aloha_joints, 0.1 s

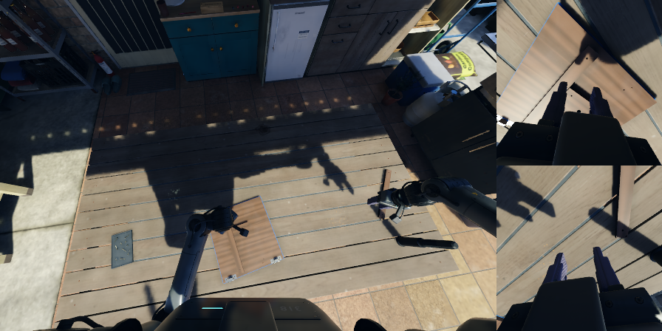R joints 73 81 -114 86 -50 0 116, 328 -588 114, 0 0 -100, -35 -94 0, 44. L joints -20 -3 -13 113 -66 -98 127, 251 90 85, 1 0 -100, 76 -65 1, 38. Torso joints 618. Base. Head 0 69. Camera 216 0 885, 36 0 -93, 0 -100 0
[-0.354, -0.059, -0.220, 1.978, -1.157, -1.719, 2.211, 0.41, 1.275, 1.417, -1.987, 1.501, -0.867, 0.000, 2.019, 0.46, 0.618, 0.000, 0.000, 0.000, 0.001, 1.200]

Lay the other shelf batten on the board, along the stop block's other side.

[-0.354, -0.061, -0.218, 1.977, -1.156, -1.721, 2.209, 0.41, 1.265, 1.413, -1.984, 1.475, -0.858, 0.013, 2.051, 0.46, 0.618, 0.000, 0.000, 0.000, 0.002, 1.200]
